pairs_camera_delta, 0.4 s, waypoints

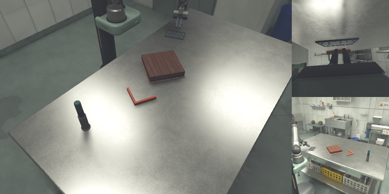R 250 -548 1670, -21 96 -16, 97 18 -16, 14. Base. Camera 933, 0 -66 -75

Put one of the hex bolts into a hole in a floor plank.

position x=-2 y=+36 z=+10 rotation rx=-7.8 ry=-2.9 rz=+0.1
